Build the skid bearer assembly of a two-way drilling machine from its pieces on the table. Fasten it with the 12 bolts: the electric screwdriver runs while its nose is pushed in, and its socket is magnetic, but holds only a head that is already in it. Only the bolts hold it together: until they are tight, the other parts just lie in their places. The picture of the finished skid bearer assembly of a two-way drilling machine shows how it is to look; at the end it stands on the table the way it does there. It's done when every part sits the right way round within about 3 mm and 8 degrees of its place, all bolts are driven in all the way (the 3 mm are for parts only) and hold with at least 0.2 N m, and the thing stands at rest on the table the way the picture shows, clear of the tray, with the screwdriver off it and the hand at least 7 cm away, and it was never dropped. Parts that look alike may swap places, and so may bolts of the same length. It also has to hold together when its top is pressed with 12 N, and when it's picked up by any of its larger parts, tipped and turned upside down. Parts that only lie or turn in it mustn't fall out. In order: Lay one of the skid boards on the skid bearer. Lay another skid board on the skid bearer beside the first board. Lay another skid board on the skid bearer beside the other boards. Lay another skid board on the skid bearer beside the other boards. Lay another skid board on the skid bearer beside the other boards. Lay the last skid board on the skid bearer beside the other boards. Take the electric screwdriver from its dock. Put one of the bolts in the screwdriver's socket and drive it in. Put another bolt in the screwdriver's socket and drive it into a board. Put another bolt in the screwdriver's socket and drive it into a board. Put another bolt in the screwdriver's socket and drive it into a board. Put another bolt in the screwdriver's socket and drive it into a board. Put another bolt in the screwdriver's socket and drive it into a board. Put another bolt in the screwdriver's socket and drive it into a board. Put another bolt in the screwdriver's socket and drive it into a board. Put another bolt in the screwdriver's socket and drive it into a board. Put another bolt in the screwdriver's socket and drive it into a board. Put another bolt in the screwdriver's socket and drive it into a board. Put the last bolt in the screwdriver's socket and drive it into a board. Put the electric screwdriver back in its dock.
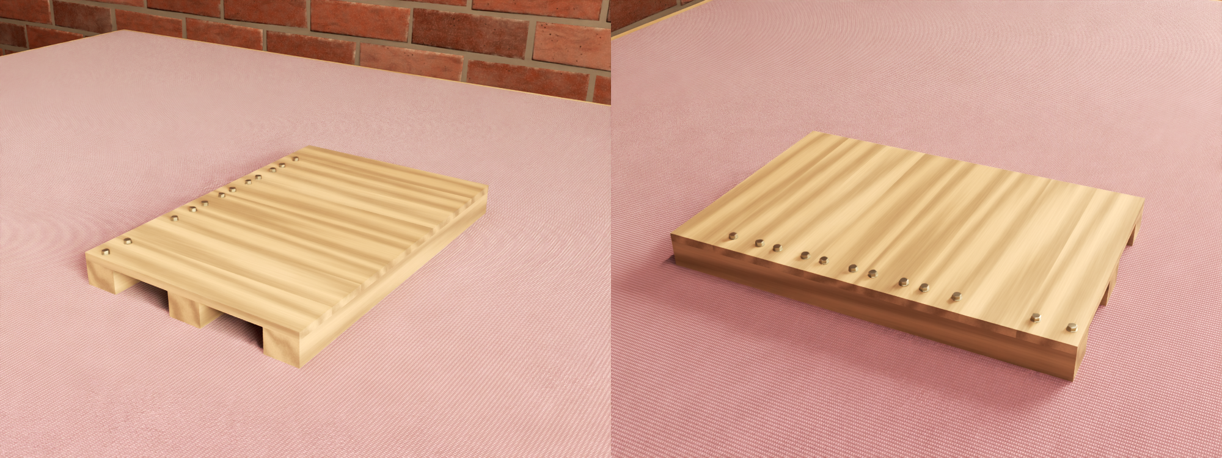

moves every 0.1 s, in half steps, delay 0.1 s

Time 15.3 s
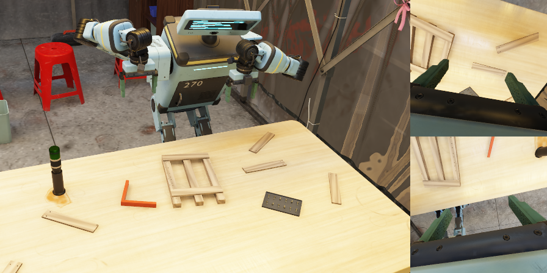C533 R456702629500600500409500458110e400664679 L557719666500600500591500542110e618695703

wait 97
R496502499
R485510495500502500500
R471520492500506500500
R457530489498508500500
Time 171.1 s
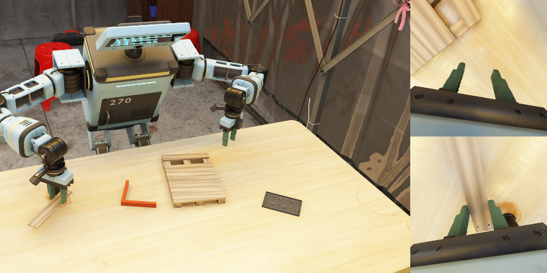C533 R397776558499600502405498530038e332713597 L550762648500600499557501582052e579715719

R594498544501458498500e559502463
R594500545503458499500
R594498545503458499500
R595496546501458498500
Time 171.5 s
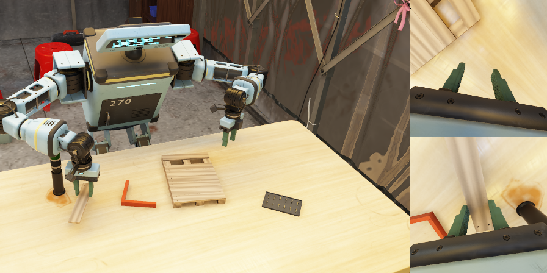C533 R420776569499600502400499494038e349714587 L550762648500600499557501582052e579716719

R595498546501458498500e581500473
R598498545501458498500
R599500543501458498500
R596502544501458498500
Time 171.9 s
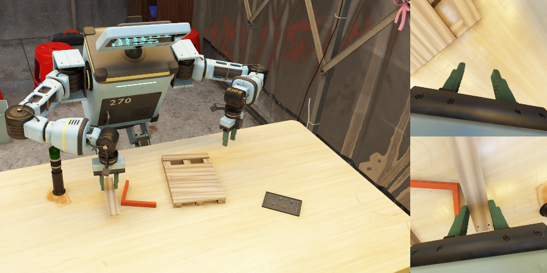C533 R439775577499600503406500467038e363714583 L550761648500600499557501582052e579715719

R594498544501460498500e592500492
R595498546501458498500
R595500546502458496500
R595502546502458496500
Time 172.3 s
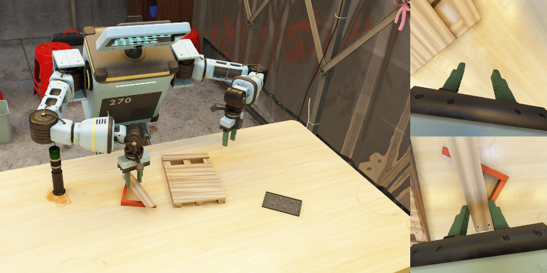C533 R463775589499600503424501435038e389716582 L550762648500600499557501582052e579715719

R594500545501458498500e596498516
R594498545499458497500
R594498545499458497500
R594500545501458498500
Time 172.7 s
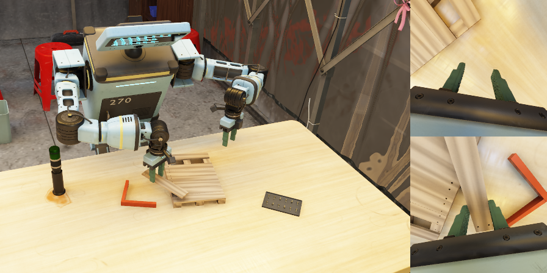C533 R481776597499600504445503417038e405716585 L550762648500600499557501582052e579715719

R587498549501458498500
R580498555502456496500e578496540
R558498564500456496500
R530498573500456496500
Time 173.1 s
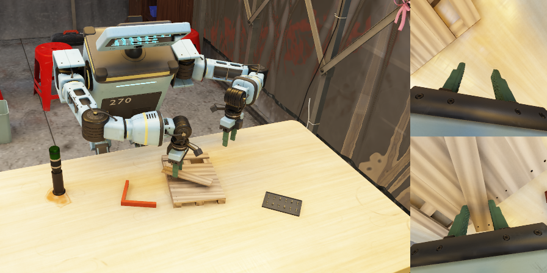C533 R500775608499600505475504403038e425716593 L550762648500600499557501582052e579715719

R500502581501456498500
R478506587501458498500
R470510579501464498500e500504500
R473510563503472499500
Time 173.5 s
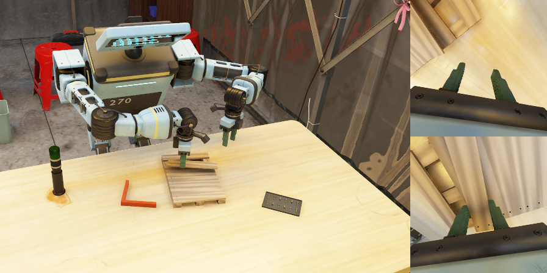C533 R502776626499600504508504400038e430717597 L550762648500600499557501582052e579715719

R482510540503482499500
R488510521502492501500
R495508506
R499504502
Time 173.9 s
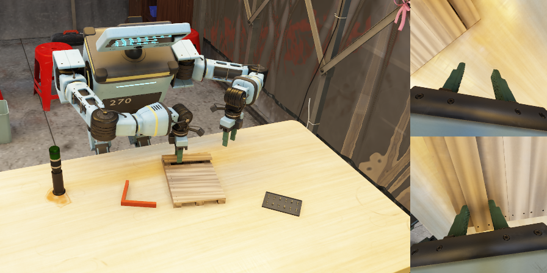C533 R497778635499600505522505403038e430719597 L550762648500600499557501582052e579715719

R500502500500500500500
R500500500
hold
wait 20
R500504500
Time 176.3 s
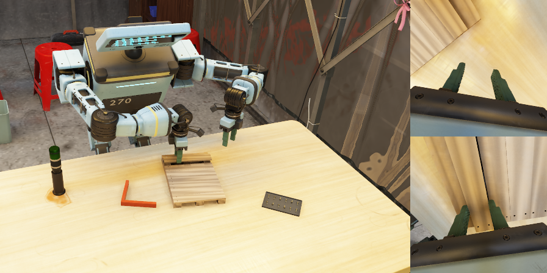C533 R497779636499600505522505403038e430719597 L550762648500600499557501582052e579715719

R500510500
R500512500
R500510500
R500506500
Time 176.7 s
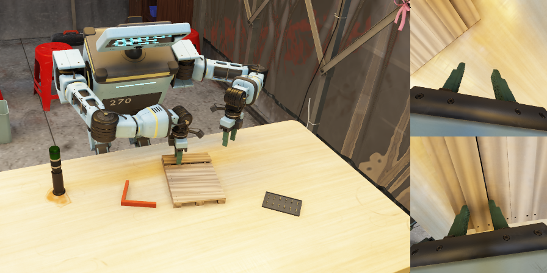C533 R497781636499600505522505403038e430720597 L550762648500600499557501582052e579715719

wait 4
R500500500
R500502500
R500504500
R500504500
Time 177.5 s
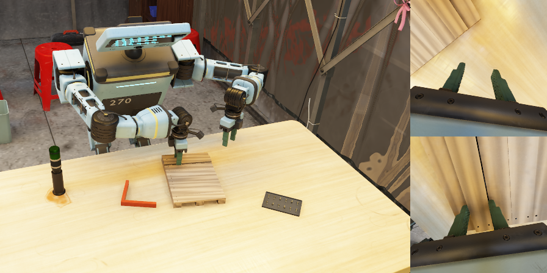C533 R497782636499600505522505403038e430721597 L550762648500600499557501582052e579715719

R501504498
R501504498
R500500500
hold
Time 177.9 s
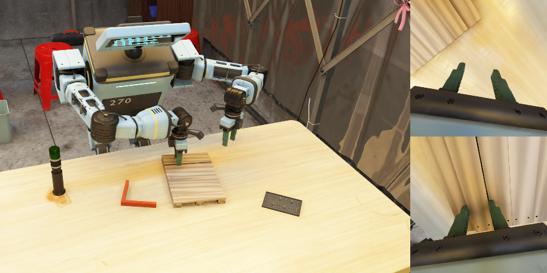C533 R497782636499600505522506403038e430721597 L550762648500600499557501582052e579715719

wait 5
R499500497
hold
R500502496
hold
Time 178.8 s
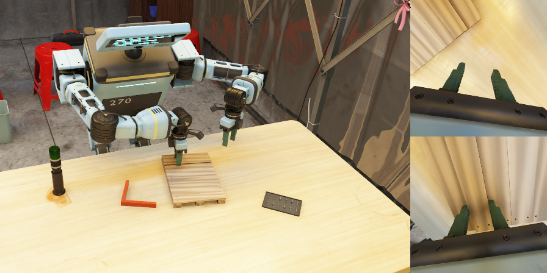C533 R497782635499600505522505403038e429721597 L550762648500600499557501582052e579715719

R502502496498500499500
R502502496496500498500
R499502497495500497500
R499502497492500498500
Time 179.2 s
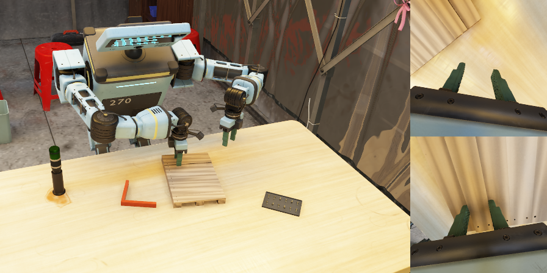C533 R497782635499600504523504403038e429721597 L550762648500600499557501582052e579715719

hold
hold
R501500498498500499500
hold
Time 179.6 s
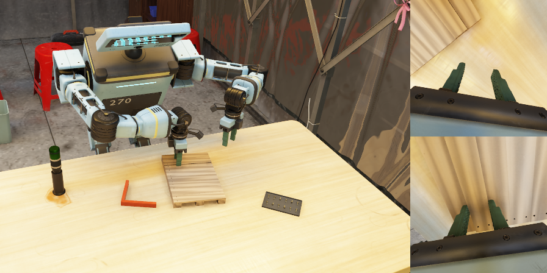C533 R497782635500600501523501403038e430720597 L550762648500600499557501582052e579715719

hold
hold
hold
R503500499
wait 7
R502498496500500500515
R502498496500500500506
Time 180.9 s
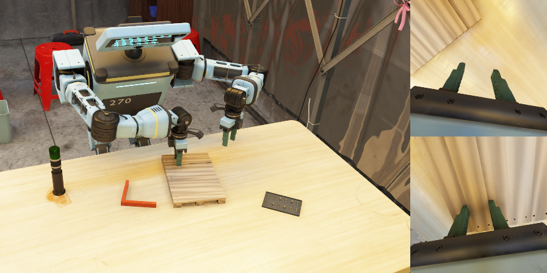C533 R497782635500600500523500403038e430720597 L550762648500600499557501582052e579715719

hold
hold
hold
hold
hold
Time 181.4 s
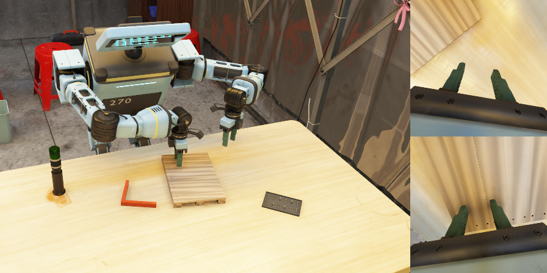C533 R497782634500600500523500403044e430720597 L550762648500600499557501582052e579715719

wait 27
R499498502
R502494501500500500470
R504492500
R508496502
R515500505
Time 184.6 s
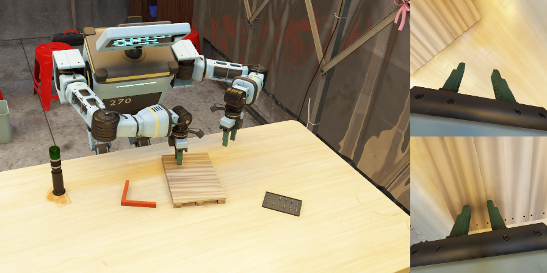C533 R498781635500600500523500403026e430719597 L550762648500600499557501582052e579715719

R519500507
R523500506
R522500506
R515500505
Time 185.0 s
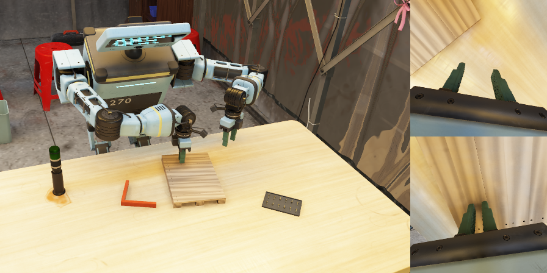C533 R502781636500600500523500403014e434720600 L550762648500600499557501582052e579715719

R510500502
hold
hold
hold
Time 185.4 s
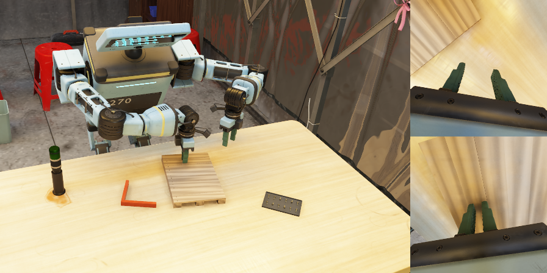C533 R504781636500600500523500403014e435720601 L550762648500600499557501582052e579715719

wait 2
R500504500
R500506500
R500506500
R500504500
R499506502
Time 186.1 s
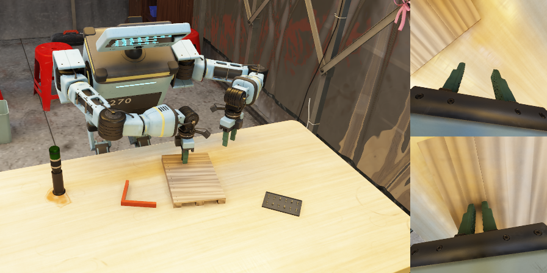C533 R504782636500600500523500403014e435721601 L550762648500600499557501582052e579715719

R501506503
R500500500
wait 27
L500500500500500500460
R498492499 L500500500500500500460
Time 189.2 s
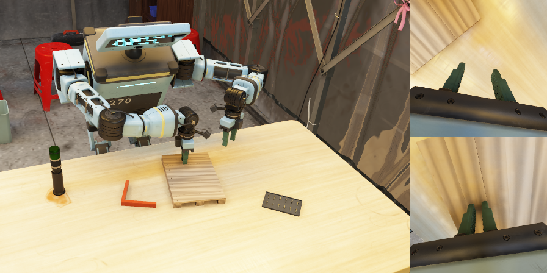C533 R504782636500600500523500403014e435721602 L550762648500600499557501582052e579715719

R495482497500502500540 L500500500500500500460
R483470494500506500540 L500500500500500500473
R470458488500510500540
R453450483500518500538
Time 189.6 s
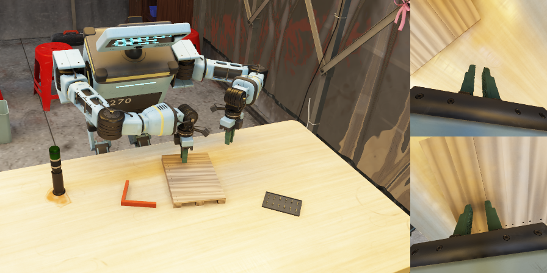C533 R502777635500600500520500402039e432718598 L550762648500600499557501582009e579715719

R438444478500524500500
R427442473502526501500 L500500500
R421442470501528503500e431466459
R417442470499528502500
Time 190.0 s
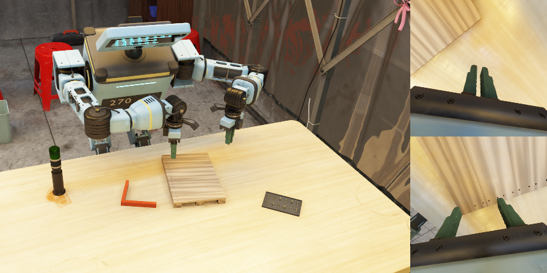C533 R490767631501600500505500400070e423714592 L550762648500600499557501582009e579715719

R415442470500528500500
R414442471502530501500
R414442471501530503500
R418442469501530503500e415464483
